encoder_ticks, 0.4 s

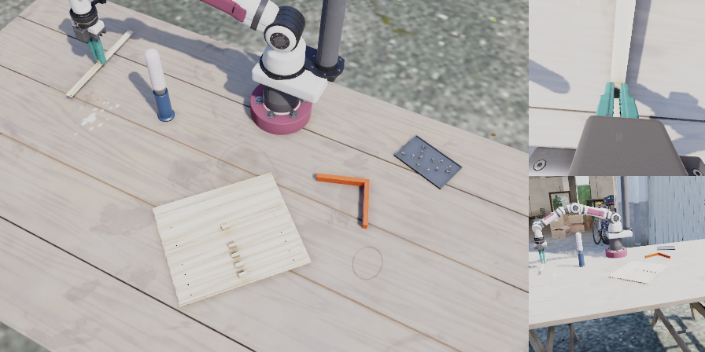R joints 80 65 52 -20 74 -101, 95 -539 44, 0 0 -100, 1 -100 0, 7. Camera 862 392 1091, -49 -25 -83, -46 89 0
2956,2789,2641,1815,2888,901,7

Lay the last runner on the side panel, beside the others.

2865,2789,2594,1794,2948,1019,0
